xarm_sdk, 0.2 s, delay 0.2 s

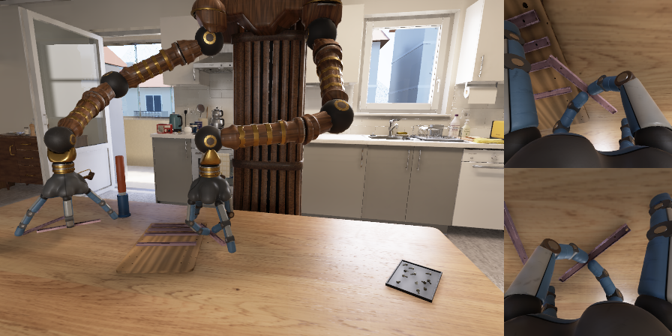R 635 -531 31, 0 0 -100, 70 71 0, 6, tips 0 -13 163, 132 0 169, 0 13 163, -132 0 169. L 603 -55 42, 1 0 -100, -71 70 -1, 6, tips 0 13 163, 138 0 165, 0 -13 164, -132 0 168. Base. Camera 1362 241 408, -96 -21 -20, -22 98 1
right.set_servo_cartesian([635.2, -530.8, 30.9, -180.0, 0.2, 135.6])
right.set_gripper_position(27)
right.move_thumb(0.0, -12.9, 162.7)
right.move_index(131.6, 0.3, 168.8)
right.move_middle(0.0, 13.0, 162.8)
right.move_ring(-131.6, -0.1, 168.5)
left.set_servo_cartesian([602.9, -54.5, 41.8, -179.7, 0.3, -134.6])
left.set_gripper_position(25)
left.move_thumb(0.0, 12.7, 163.3)
left.move_index(137.8, 0.0, 164.7)
left.move_middle(0.2, -12.8, 163.6)
left.move_ring(-132.2, 0.2, 168.0)
base.move(0.0, 0.0, 0.0)

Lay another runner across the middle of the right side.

right.set_servo_cartesian([635.2, -530.9, 31.0, -180.0, 0.2, 135.6])
right.set_gripper_position(0)
right.move_thumb(0.0, -10.6, 160.8)
right.move_index(131.4, 0.3, 168.0)
right.move_middle(0.0, 9.2, 160.1)
right.move_ring(-131.5, -0.1, 168.6)
left.set_servo_cartesian([605.7, -92.9, 41.3, -179.4, 0.3, -118.3])
left.set_gripper_position(0)
left.move_thumb(0.0, 9.7, 160.7)
left.move_index(138.0, 0.0, 164.8)
left.move_middle(0.2, -8.5, 160.5)
left.move_ring(-132.5, 0.2, 167.8)
base.move(-0.1, 0.0, 0.0)
